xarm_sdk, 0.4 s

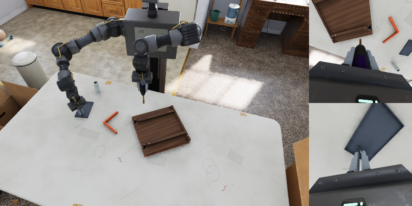R 499 -457 34, 0 0 -100, -76 65 0, 8. L 476 -8 303, 0 0 -100, 0 -100 0, 33. Base. Camera 1305 149 1166, -64 -7 -76, -11 99 1
right.set_servo_cartesian([498.6, -456.5, 33.6, 179.9, 0.1, -130.4])
right.set_gripper_position(62)
left.set_servo_cartesian([475.6, -7.7, 302.7, -179.7, 0.1, 0.1])
left.set_gripper_position(258)
base.move(0.0, 0.0, 0.0)

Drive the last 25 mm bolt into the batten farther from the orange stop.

right.set_servo_cartesian([498.5, -456.1, 33.8, 179.9, 0.1, -130.4])
right.set_gripper_position(70)
left.set_servo_cartesian([468.4, -24.1, 299.3, -179.9, 0.0, 0.0])
left.set_gripper_position(2)
